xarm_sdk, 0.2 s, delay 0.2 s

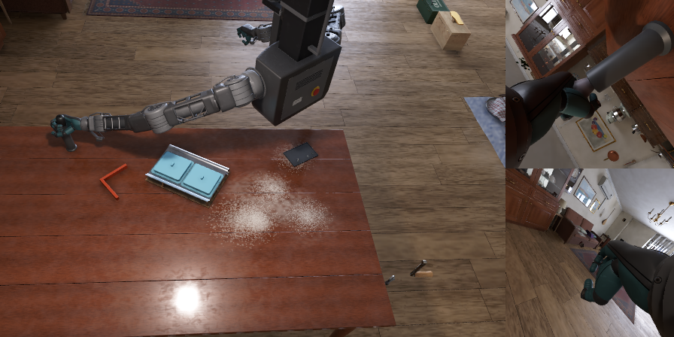R 621 -258 142, 42 0 -91, 91 0 42, 8, tips 18 30 106, 18 64 108, 7 43 74, -10 40 66. L 552 863 148, -7 100 0, -100 -7 -1, 0, tips 35 -60 105, 20 -35 74, 6 -35 74, -9 -32 69. Base. Camera -774 965 1419, 41 -43 -80, -64 -76 8
right.set_servo_cartesian([620.8, -258.4, 142.1, 155.3, 0.0, 90.1])
right.set_gripper_position(73)
right.move_thumb(18.0, 30.2, 106.2)
right.move_index(18.0, 63.5, 107.8)
right.move_middle(6.6, 43.3, 73.9)
right.move_ring(-10.1, 40.0, 65.7)
left.set_servo_cartesian([551.7, 863.3, 147.9, -65.5, 89.5, 28.4])
left.set_gripper_position(0)
left.move_thumb(35.4, -60.2, 104.5)
left.move_index(20.0, -35.2, 74.1)
left.move_middle(5.5, -35.2, 73.9)
left.move_ring(-9.5, -31.5, 69.2)
base.move(0.0, 0.0, 0.0)

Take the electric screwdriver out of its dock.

right.set_servo_cartesian([620.6, -258.8, 142.2, 155.3, 0.0, 90.1])
right.move_thumb(18.0, 30.4, 106.2)
right.move_index(18.0, 63.5, 107.7)
right.move_middle(6.6, 43.3, 73.7)
right.move_ring(-10.1, 40.3, 65.1)
left.set_servo_cartesian([551.9, 861.6, 190.8, -71.3, 89.6, 22.3])
left.move_thumb(34.8, -63.1, 102.9)
left.move_index(20.2, -43.9, 57.3)
left.move_middle(5.5, -42.8, 55.9)
left.move_ring(-9.3, -40.2, 51.2)
base.move(-0.1, 0.0, 0.0)
